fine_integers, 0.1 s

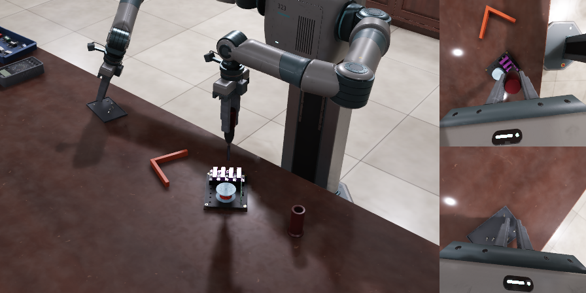R 501 -592 30, 17 -30 -94, -87 -49 0, 18. L 545 56 218, 0 0 -100, -99 -12 0, 38. Base. Camera 1709 943 1217, -63 -50 -60, -63 77 2
50054,-59222,3038,25313,-14807,4495,1800,54472,5620,21752,23513,-20777,-11,3750,0,0,0

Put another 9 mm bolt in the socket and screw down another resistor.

49454,-59177,2978,23551,-16990,4179,1800,54526,5619,21798,23516,-20782,-21,2754,1,-9,4
